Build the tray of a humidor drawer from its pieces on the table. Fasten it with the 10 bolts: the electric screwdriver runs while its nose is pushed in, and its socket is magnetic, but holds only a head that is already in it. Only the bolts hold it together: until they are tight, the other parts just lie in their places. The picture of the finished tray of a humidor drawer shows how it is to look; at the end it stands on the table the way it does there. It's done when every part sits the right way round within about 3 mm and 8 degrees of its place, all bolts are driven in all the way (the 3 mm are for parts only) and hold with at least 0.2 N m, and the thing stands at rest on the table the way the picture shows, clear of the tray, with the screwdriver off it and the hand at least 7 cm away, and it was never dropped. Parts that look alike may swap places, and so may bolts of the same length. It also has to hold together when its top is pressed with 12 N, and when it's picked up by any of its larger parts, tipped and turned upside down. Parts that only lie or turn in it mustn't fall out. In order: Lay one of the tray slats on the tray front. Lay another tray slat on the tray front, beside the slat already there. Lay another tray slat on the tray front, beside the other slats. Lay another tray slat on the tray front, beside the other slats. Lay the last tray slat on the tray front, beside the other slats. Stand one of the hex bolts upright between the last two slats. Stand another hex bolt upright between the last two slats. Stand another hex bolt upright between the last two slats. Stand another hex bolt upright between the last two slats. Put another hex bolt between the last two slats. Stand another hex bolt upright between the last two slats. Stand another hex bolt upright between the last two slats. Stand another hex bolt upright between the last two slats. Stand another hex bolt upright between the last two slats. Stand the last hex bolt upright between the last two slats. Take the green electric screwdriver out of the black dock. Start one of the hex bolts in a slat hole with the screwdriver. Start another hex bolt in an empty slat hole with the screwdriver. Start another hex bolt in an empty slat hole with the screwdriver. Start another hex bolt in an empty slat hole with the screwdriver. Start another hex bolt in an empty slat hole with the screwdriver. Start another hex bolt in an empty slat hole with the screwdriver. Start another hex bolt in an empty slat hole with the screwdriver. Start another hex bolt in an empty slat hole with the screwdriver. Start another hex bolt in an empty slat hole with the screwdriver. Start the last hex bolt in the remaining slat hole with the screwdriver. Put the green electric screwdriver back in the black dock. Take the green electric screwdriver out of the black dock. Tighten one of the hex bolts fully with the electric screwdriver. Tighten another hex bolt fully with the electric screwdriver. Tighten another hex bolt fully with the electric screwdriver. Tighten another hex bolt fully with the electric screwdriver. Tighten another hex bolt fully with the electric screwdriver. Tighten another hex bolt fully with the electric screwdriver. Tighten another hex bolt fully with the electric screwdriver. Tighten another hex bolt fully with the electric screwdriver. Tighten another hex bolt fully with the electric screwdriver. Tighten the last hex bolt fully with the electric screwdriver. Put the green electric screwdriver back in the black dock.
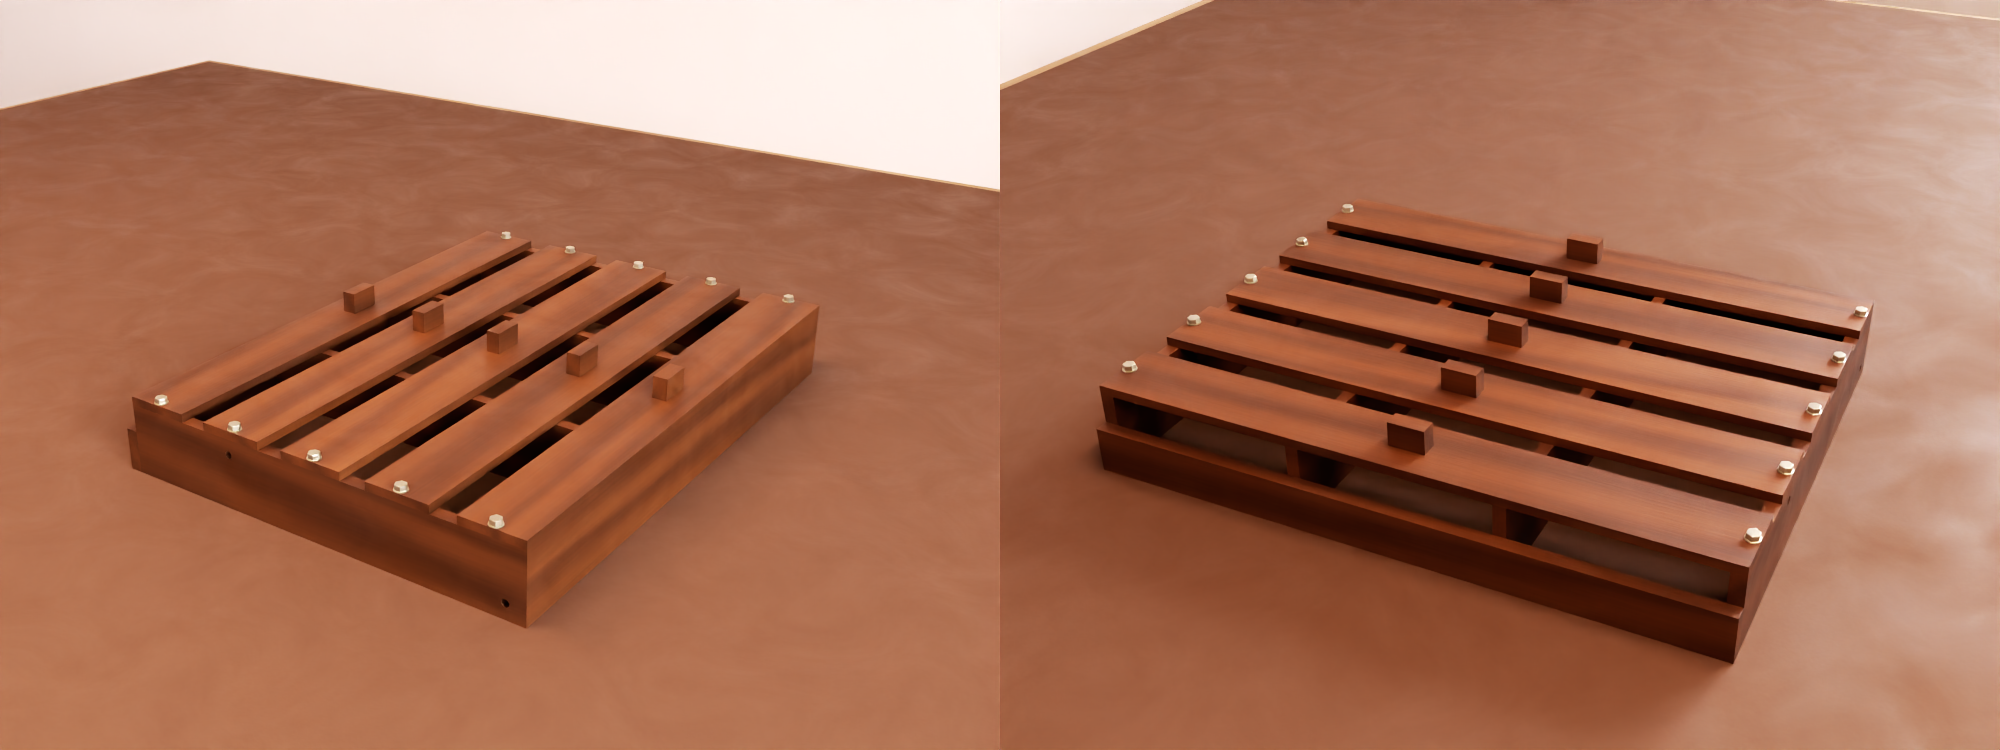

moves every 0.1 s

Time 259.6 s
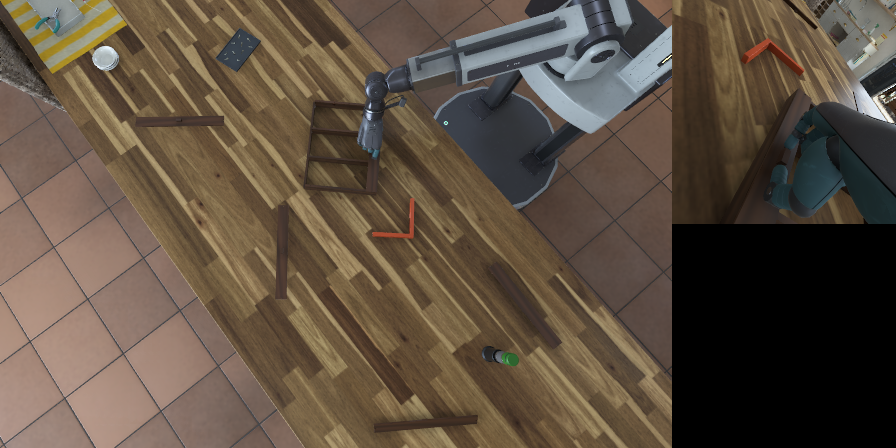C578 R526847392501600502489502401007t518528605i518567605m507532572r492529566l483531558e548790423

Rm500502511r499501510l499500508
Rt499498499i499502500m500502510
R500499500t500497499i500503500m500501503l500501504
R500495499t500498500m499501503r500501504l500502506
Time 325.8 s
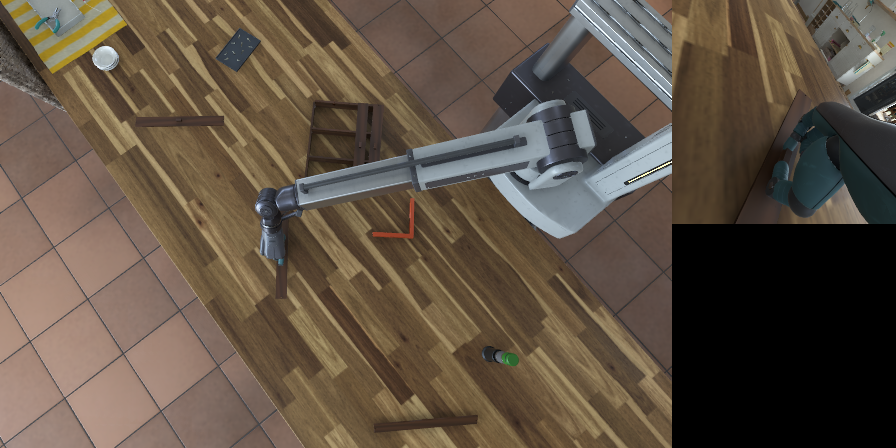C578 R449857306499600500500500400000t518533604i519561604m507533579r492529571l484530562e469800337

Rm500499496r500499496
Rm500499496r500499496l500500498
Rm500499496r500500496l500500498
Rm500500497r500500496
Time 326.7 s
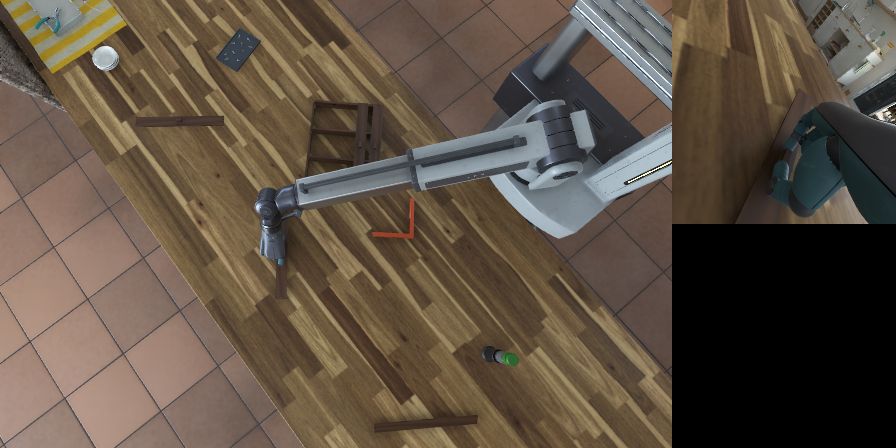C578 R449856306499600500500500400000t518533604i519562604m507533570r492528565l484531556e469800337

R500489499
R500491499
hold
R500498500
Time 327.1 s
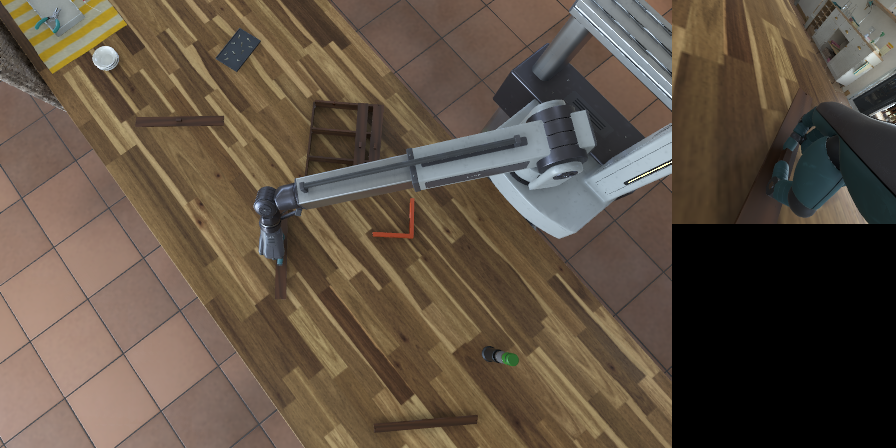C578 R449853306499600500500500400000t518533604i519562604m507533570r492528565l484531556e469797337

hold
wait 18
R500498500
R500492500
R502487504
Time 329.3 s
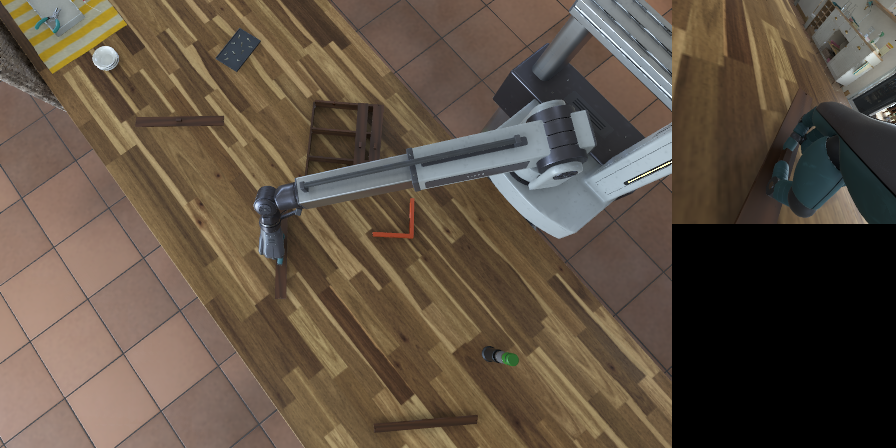C578 R449851306499600500500500400000t518533604i519562604m507533570r492528565l484531556e469795337

R507484513
R513483522
R519482530
R522482536500501500500
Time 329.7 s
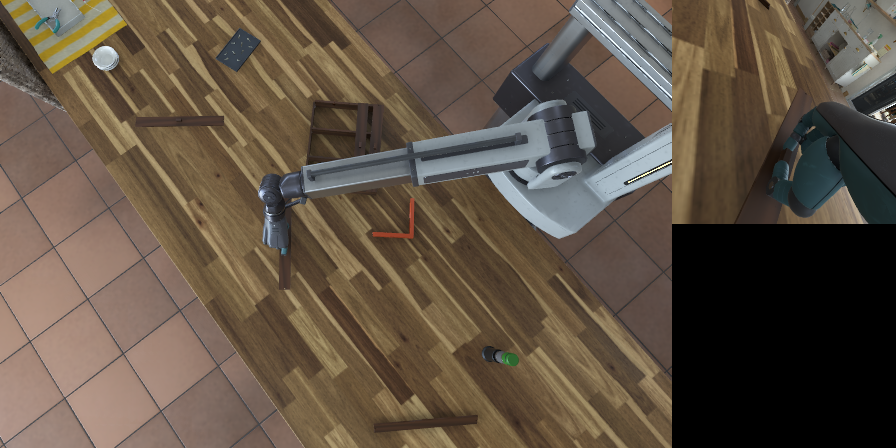C578 R454844315499600500500500400000t518533604i519562604m507533570r492528565l484531556e475789345

R524484539
R524486541500502499500
R524489541501502499500
R523492541501502499500
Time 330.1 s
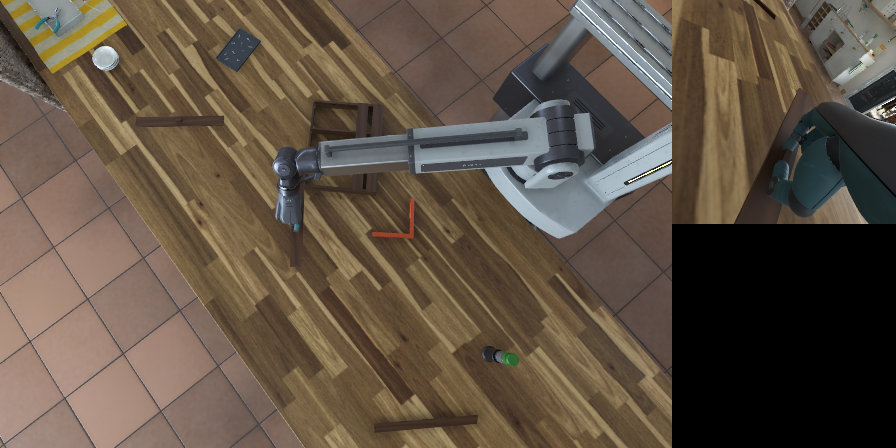C578 R464838332499600500497500400000t518533604i519562604m507533570r492528565l484531556e486783360

R523494541501502499500
R523495542501502500500
R524497542501502500500
R524499541501503499500
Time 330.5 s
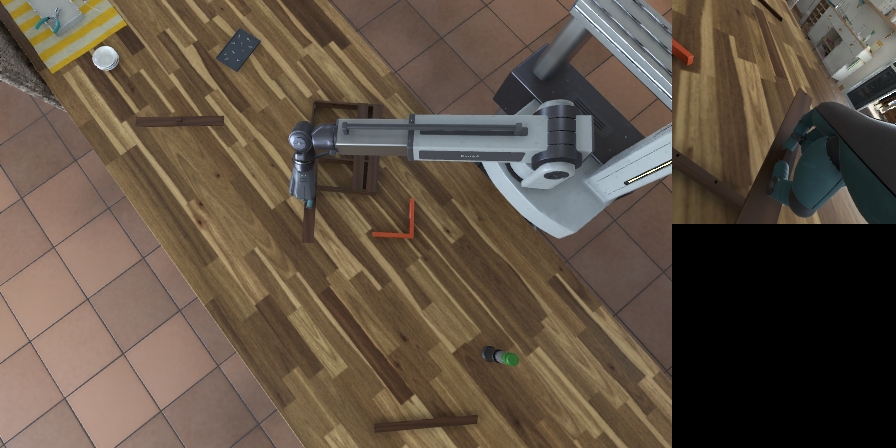C578 R475836350498600500494500400000t518533604i519562604m507533570r492528565l484531556e498781375

R524500541501503499500
R525501542501502500500
R526502542501502500500
R526503542
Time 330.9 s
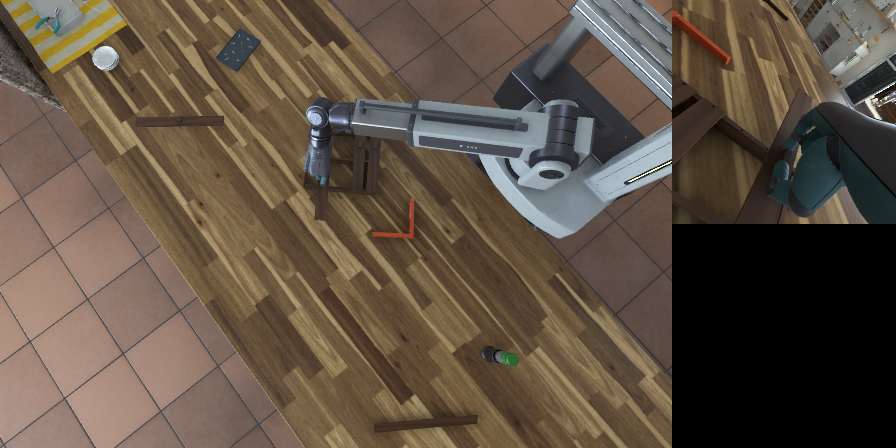C578 R485836368498600501490501401000t518533604i519562604m507533570r492528565l484531556e509781390

R525504541501502499500
R524505541
R523505541
R520507537
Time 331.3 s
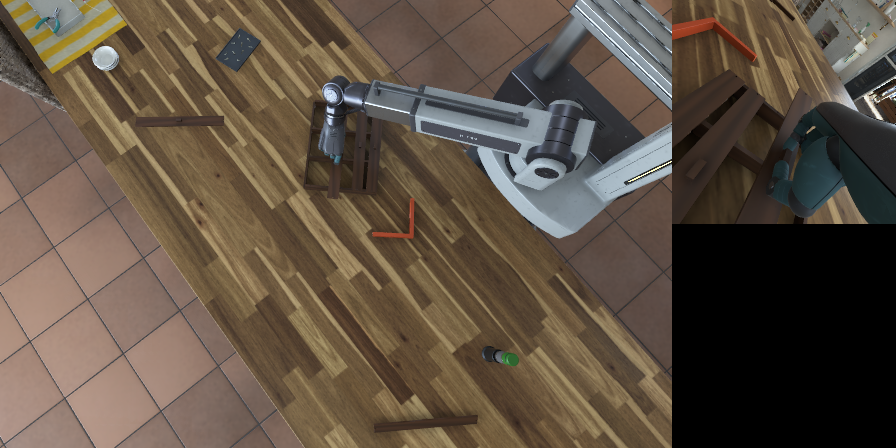C578 R496838386498600501488501401000t518533604i519562604m507533570r492528565l484531556e519782404

R515511528
R509515518501501499500
R503515508
R500512502501500500500
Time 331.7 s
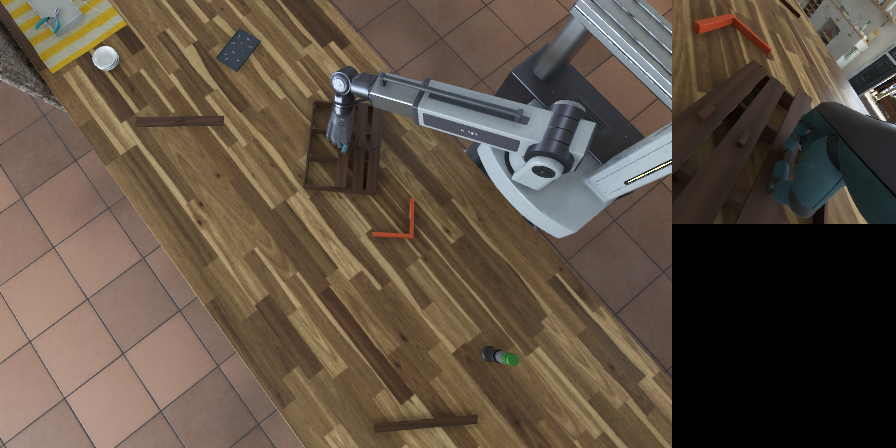C578 R501843395499600501487501401000t518533604i519562604m507533570r492528565l484531556e523787411

hold
hold
hold
R499500499
hold
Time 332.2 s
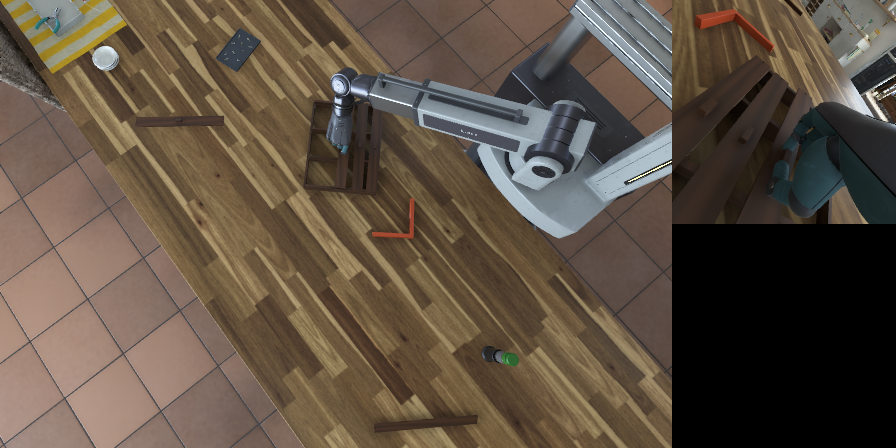C578 R501845395499600502487502401000t518533604i519562604m507533570r492528565l484531556e523788411

hold
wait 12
Rt499504497
hold
hold
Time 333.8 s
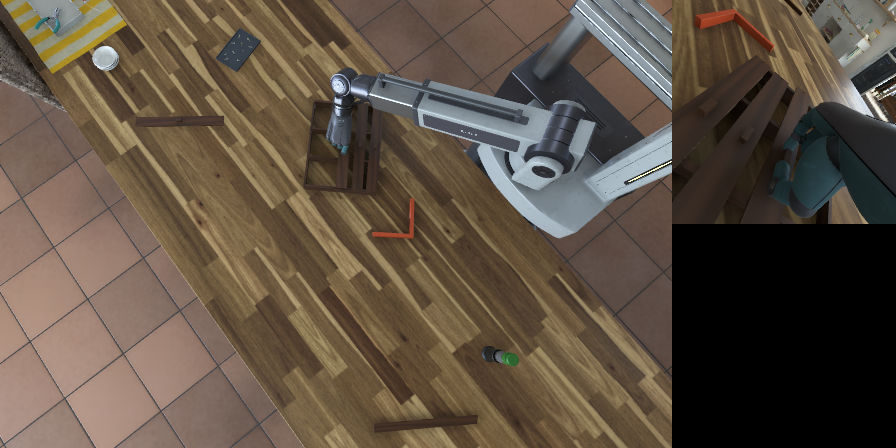C578 R501845395499600502487502401000t517533604i519562604m507533570r492528565l484531556e523788411

hold
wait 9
Rt501503498
hold
hold
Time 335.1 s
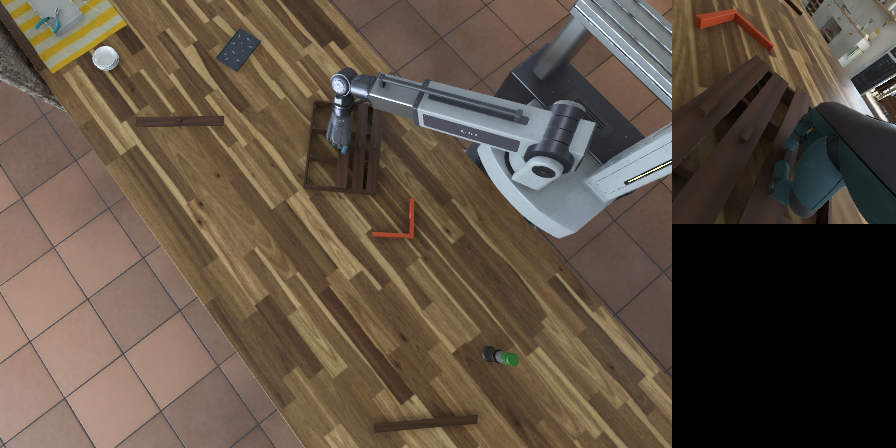C578 R501845395499600502487502401000t518533604i519562604m507533570r492528565l484531556e523788411

Rt500503497
hold
hold
hold
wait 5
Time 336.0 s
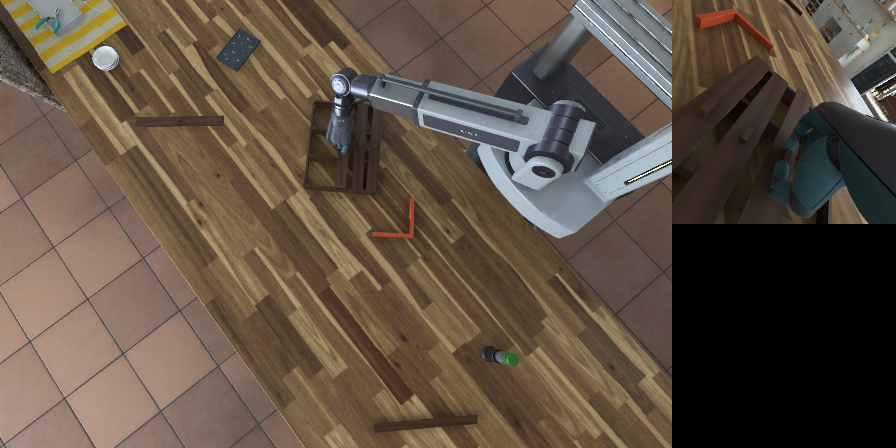C578 R501845395499600502487502401000t518533604i519562604m507533570r492528565l484531556e523788411

R500503499500499500500
R500507498
R500506498
R500503499
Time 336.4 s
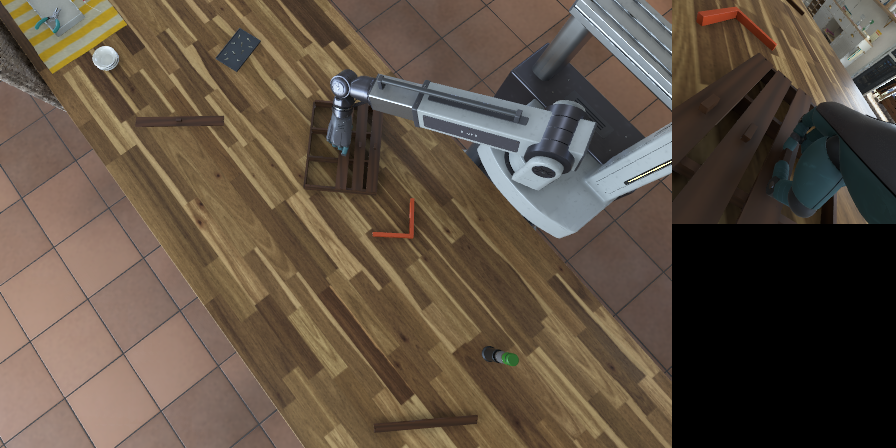C578 R501847394499600502488502401000t518533604i519562604m507533570r492528565l484531556e522790411

R500502499
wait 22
Rt500503499i501496499
Rt500501499i500499499r500500499
Rt500499500i500501500r500500499
Rr499500500
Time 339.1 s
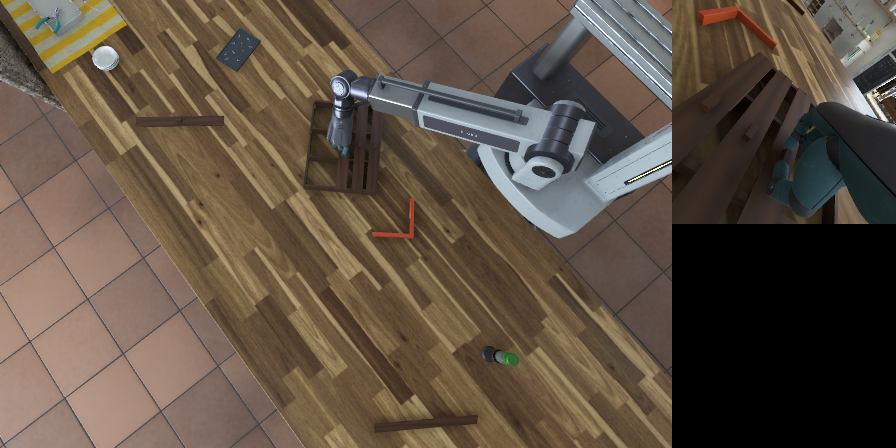C578 R501847394499600502488502401001t518532604i519563604m507533570r491528565l483531557e522790411

Rt500499500i500501500r499500500
Rt500498500r500500499
Rt500496500i499503501r501500500
Rt500495500i499505501
Rt500497500i499505501
Rt500499500i499505501
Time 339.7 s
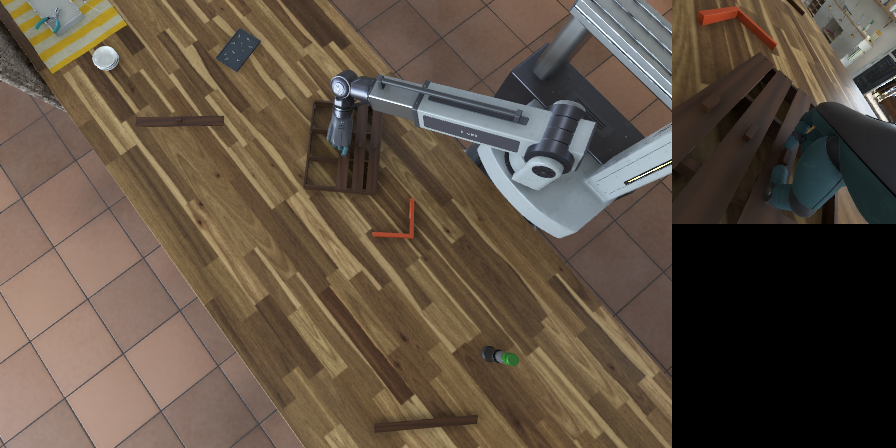C578 R501847394499600502488502401007t518527604i518567605m507533570r492528565l484531557e522790411

Rt500499500i499505501m500500503r499500502l500500502
R499499499t499498500i499507501m500501508r499500503l499500502
R499496499m500502509r499502506l499500508
R499491499m500502509r500502506l499500506
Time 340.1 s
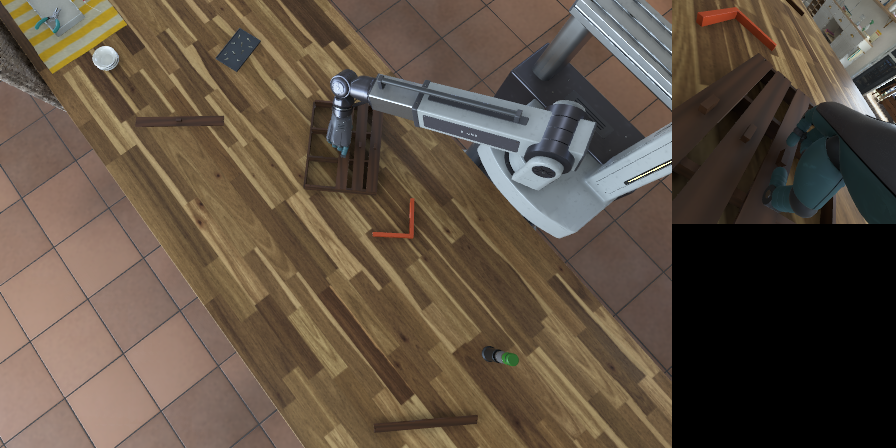C578 R501846394499600502488502401013t517526604i517573606m507534578r492529570l483531562e522789411

R500485500t500501500i500498500m500503510r500502509l499502511
R500481500i500498499
R500480500t501504499i501496499m500501502r500500502l500501504
R500487500t501505498i501495498m500498496r500499496l501499496
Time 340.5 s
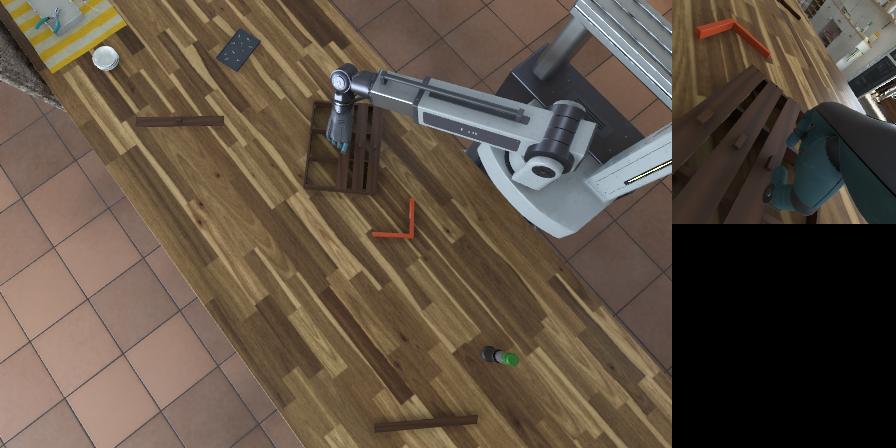C578 R501838394499600502488502401010t518528604i517571605m507536585r492531577l482532569e523783411

R500496499l502499496
Rt500503499i500497499m500498496r500499496l502500496
Rt500502500i500498500m500499496r500499496l502500496
Ri500498500m500499496r500499496
Rt500495502i500502502m499503507r499502505l499501507
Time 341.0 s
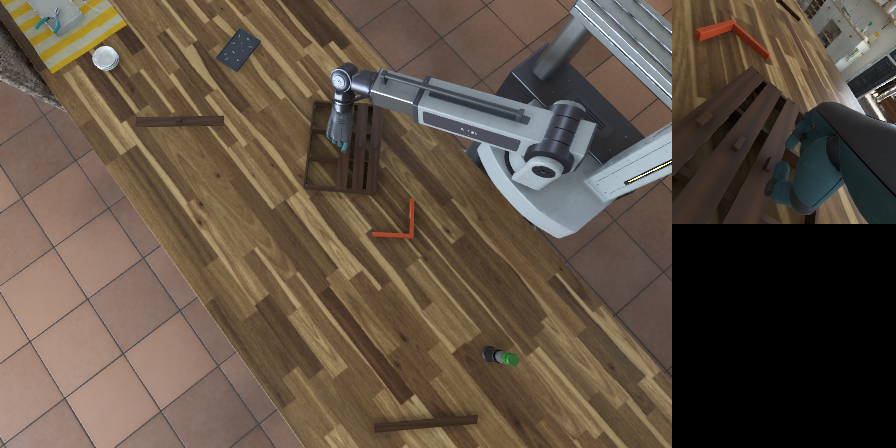C578 R501838394499600502488502401003t518532603i518566604m507533579r492529571l484531563e523782411

Rl499501508
hold
Rm500501502l500501502
Rl500500501
Rl500500501
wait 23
Rt500497504i499504505
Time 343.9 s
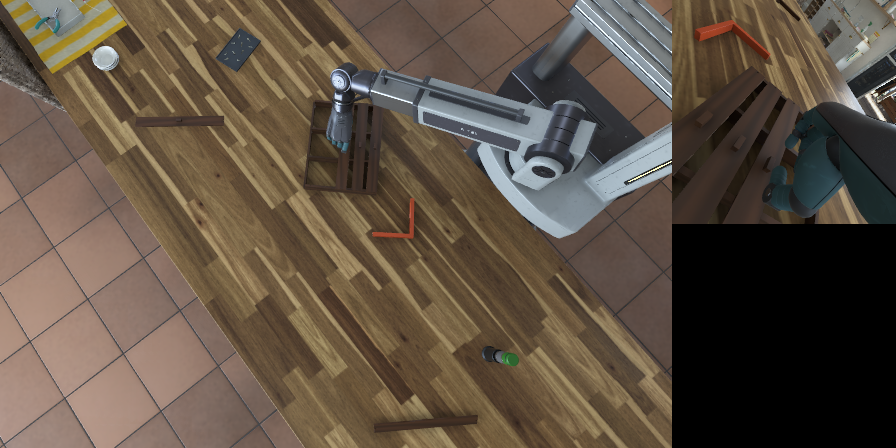C578 R501838394499600502488502401011t518527604i518569606m506536587r491532578l482532570e523782411

Rt501489512i497516513
Rt498474516i497528513
Rt498472513i499526507
Rt498478506
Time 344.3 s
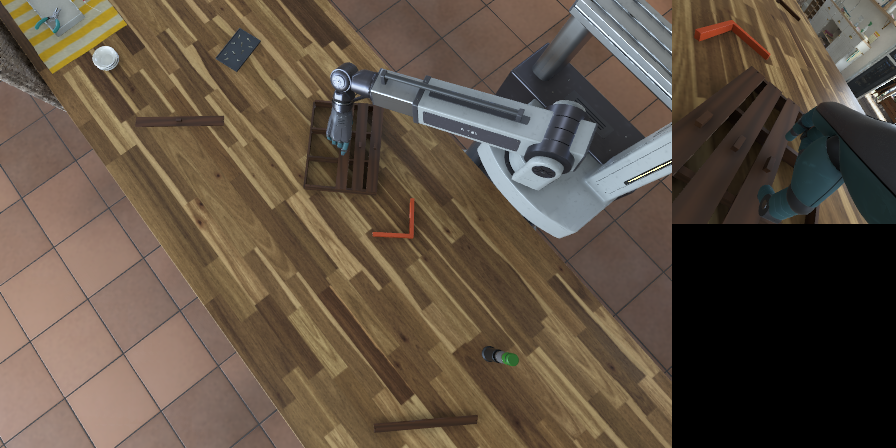C578 R501838394499600502488502401047t517504621i515595620m506536587r491532578l482532570e523782411

Rt499487501
Rt499493499i500504499
hold
Rt499498500
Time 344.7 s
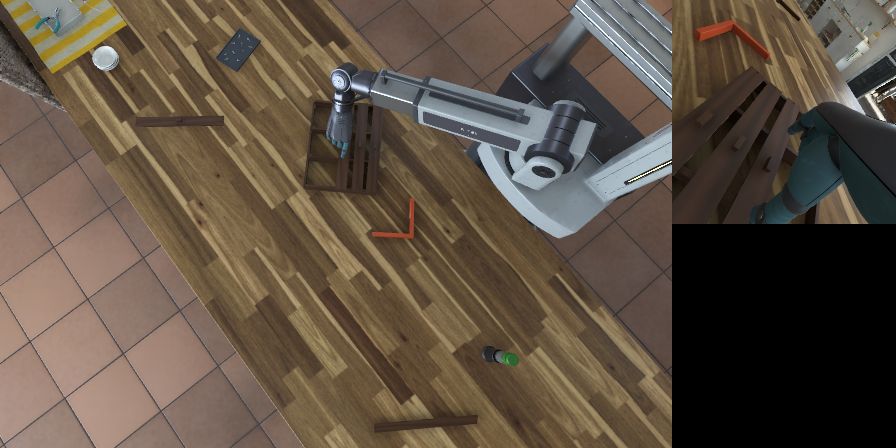C578 R501838394499600502488502401065t515490622i515603618m506536587r491532578l482532570e523782411

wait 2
R499496499t500506500i500497501
R499490499t500509500i500494502
R500486494t500511500i500491503
R502484484t500511500i500492502
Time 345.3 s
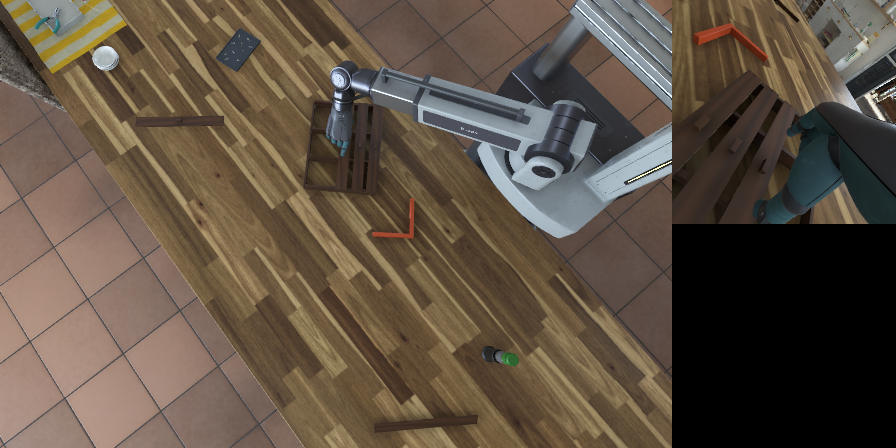C578 R501835394499600502488502401054t515498622i515598620m506536587r491532578l482532570e523779410

R504486470500499499500t500511500i500491502
R506492458500498500500t500511500i500491502
R506495451500498500500t500509500i500491501
R507496449t500506500i500491501
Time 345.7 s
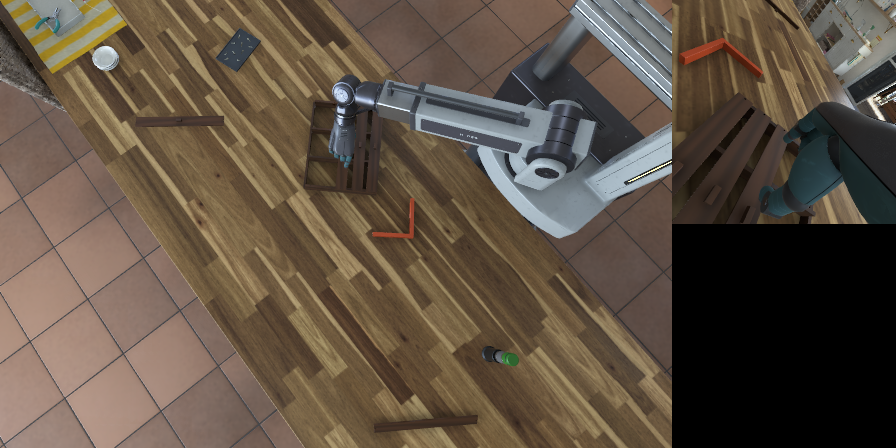C578 R503830378499600502490502401035t515511622i516586623m506536587r491532578l482532570e526775396

R507496448499499500500t500505500i499490500
R508497449499499500500t500504500
R508498449499499500500t500504500i500497500
R508498449499499500500t500505500i500497500
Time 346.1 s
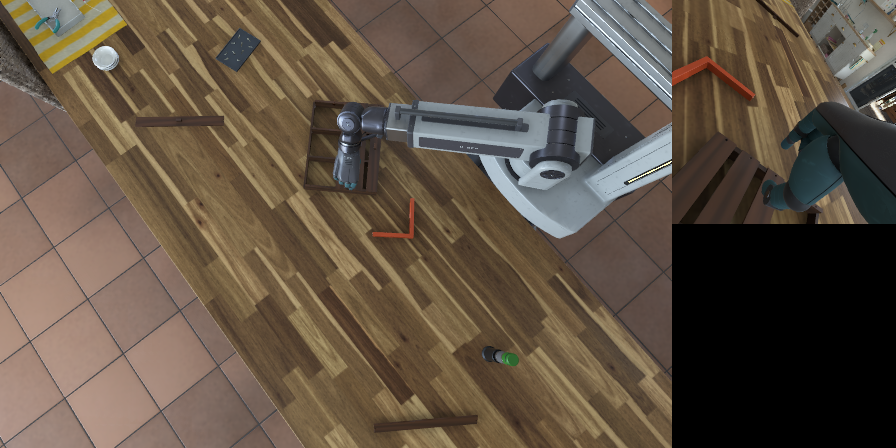C578 R507829356499600502492502400025t515517622i515577623m506536587r491532578l482532570e530774378

R508498449499498500500t500505499i501488499m500500499r500499498l501500500
R507499450t502520494i503472494m500498496r501499496l501500497
R506499450499499500500t504535486i506460486m500498496l501499496
R506499450499499500500t500496501i499511501m500501502r500500501l500501502
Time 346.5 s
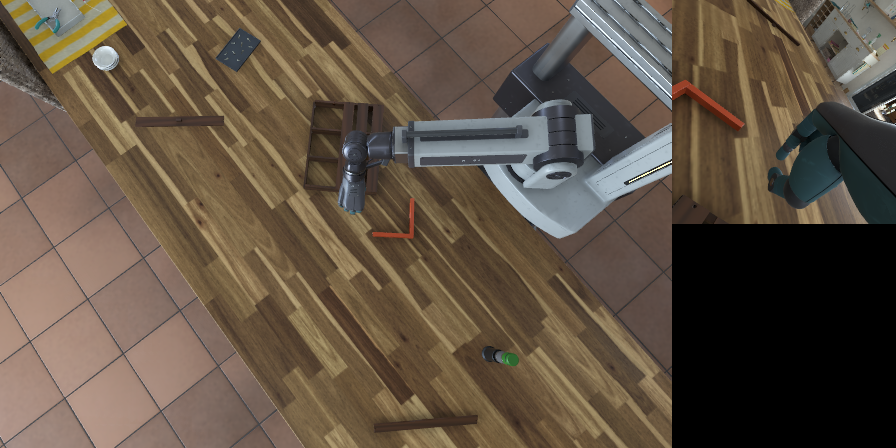C578 R510828335499600502494502400000t517537617i518550617m506535583r492531576l483532567e533773361

R507499449499499500500l499501502
R508500449499499500500i497523505
R510500449499499500500m500500501l500500502
R511499450499498500500
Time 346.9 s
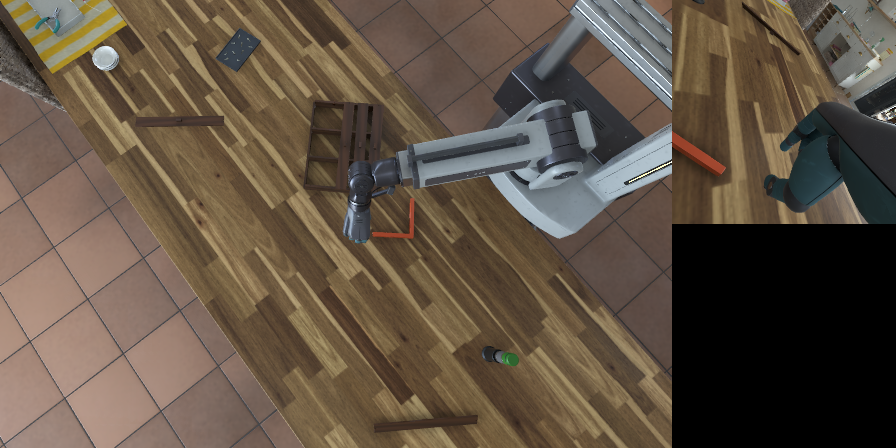C578 R514828313499600502495502400019t515522622i515574623m506537587r491531578l482532569e536773344

R511499450
R510499450499499500500
R510500450499499500500
R509501452499499500500
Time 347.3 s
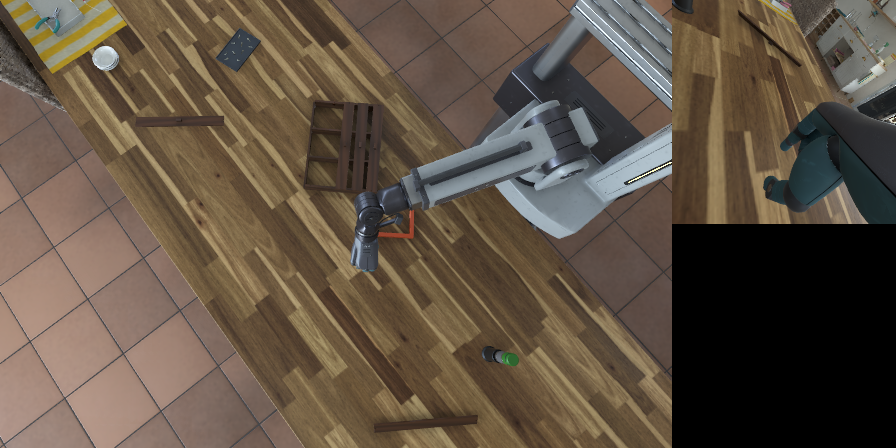C578 R519828292499600502498502400019t515521622i515574623m506536587r491531579l482532570e539773327

R510502451499499500500
R511502450499498500500
R512503450
R511504451499499500500
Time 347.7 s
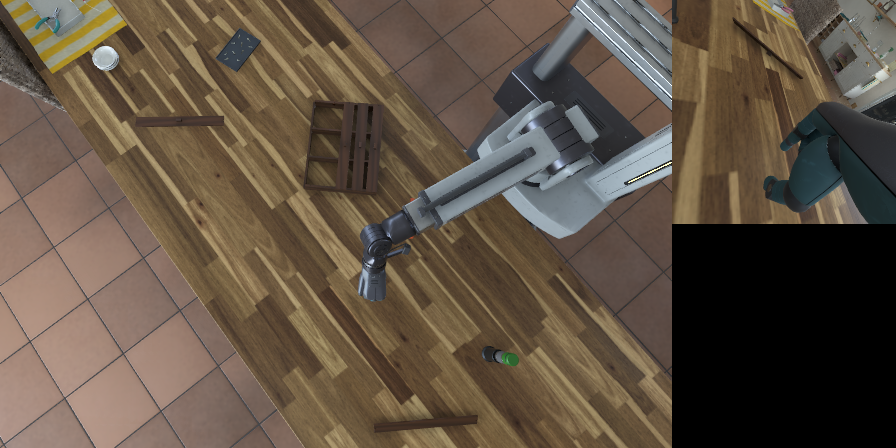C578 R524828271499600502500502400019t515521622i515574623m506536587r491531579l482532570e542774310

R510504451499499500500
R510504451
R511504451498499500500
R512504451498498500500
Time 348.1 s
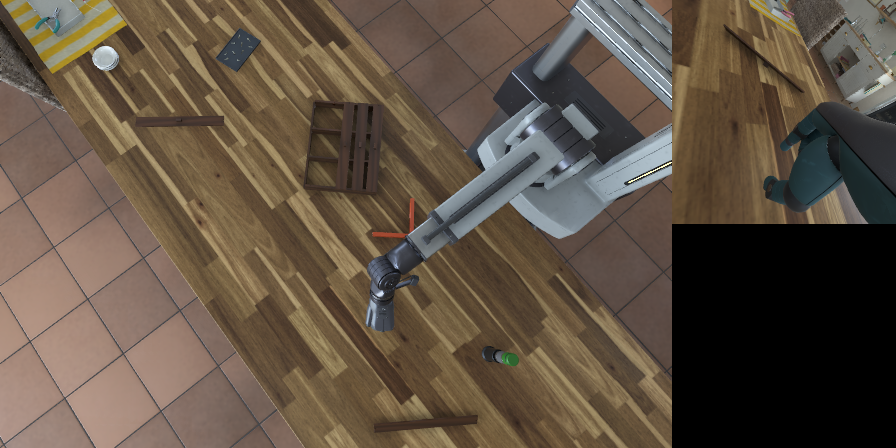C578 R530830251499600501501501400019t515521622i515574623m506536587r491531579l482532570e545775293

R513504451499498500500
R514505451
R515505450499499500500
R515505450
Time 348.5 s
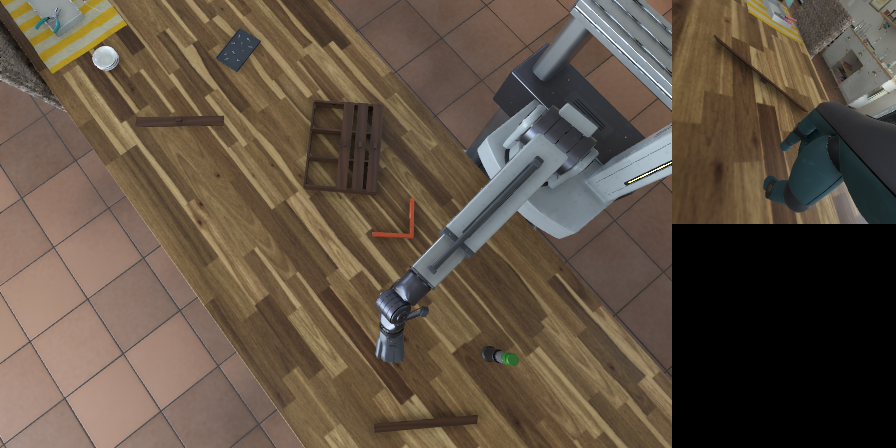C578 R536832230499600501503501400019t515521622i515574623m506536587r491531579l482532570e548777275

R516505450499499500500
R515505452499498500500
R515506452
R515506452499499499500
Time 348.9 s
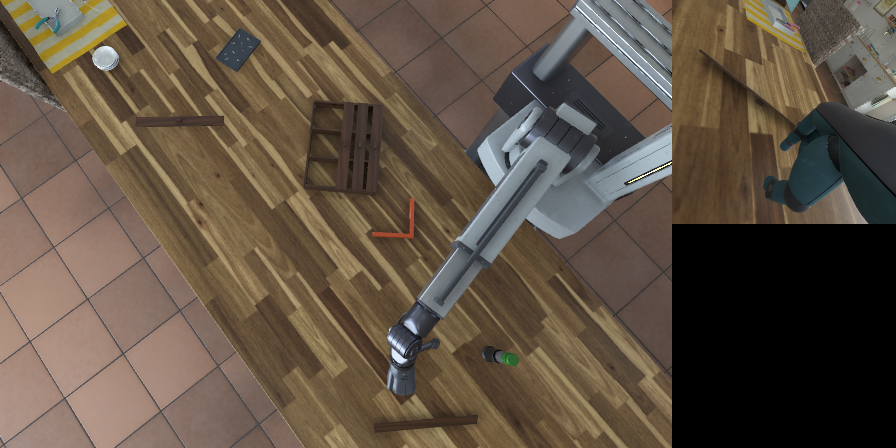C578 R543834209499600501506501400019t515521622i515574623m506536587r491531579l482532570e553779256

R514507453499499499500
R514507453499499500500
R514507454499499500500
R514507455499499500500
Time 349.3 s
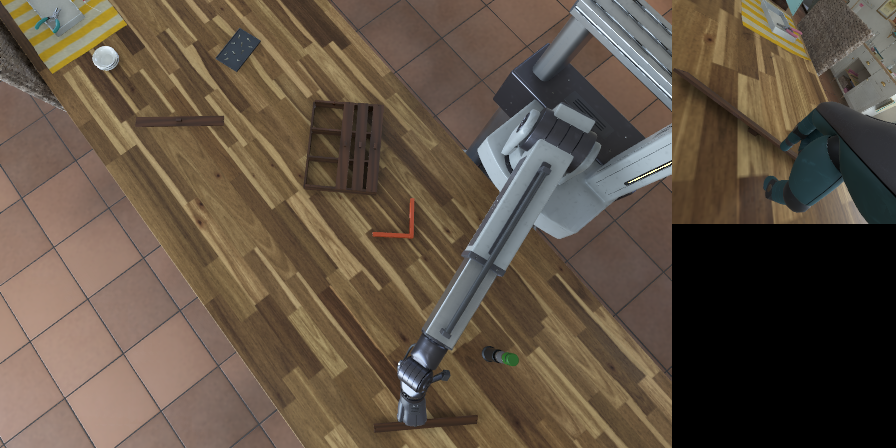C578 R550837189500600501507501400019t515521622i515574623m506536587r491531579l482532570e557782237

R513509460499499500500
R510512469499499500500
R506514480
R503514492
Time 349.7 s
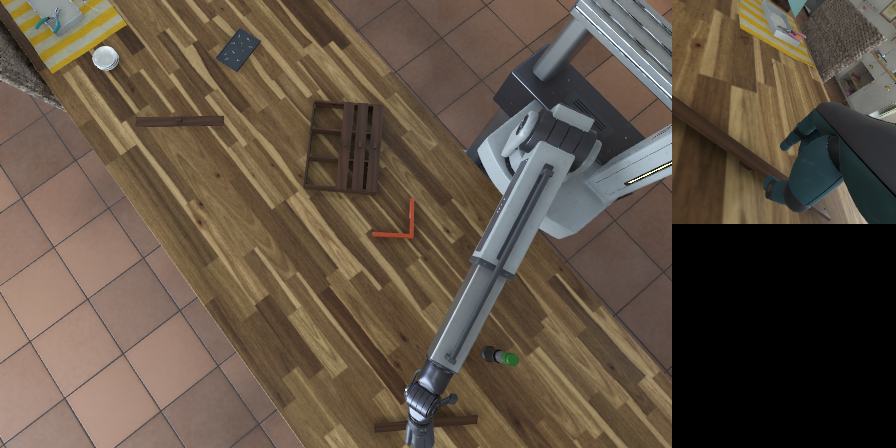C578 R555842175500600500509500400019t515521622i515574623m506536587r491531579l482532570e560787224

R500510499
R499504500
hold
hold
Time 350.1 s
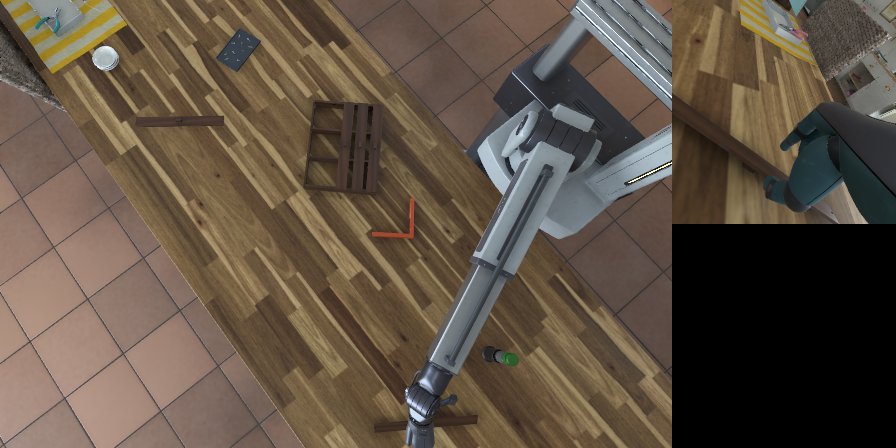C578 R555844175500600500509500400019t515521622i515574623m506536587r491531579l482532570e560789224

hold
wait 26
R499502501
R498506501
R498509501
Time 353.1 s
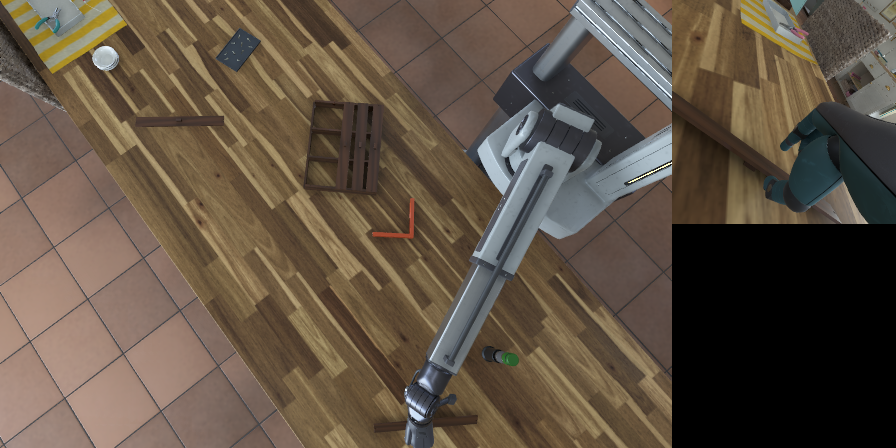C578 R555846175500600500508500400019t515521622i515574623m506536587r491531579l482532570e560790224

R498512502
R498513502
R499513501
R499509500
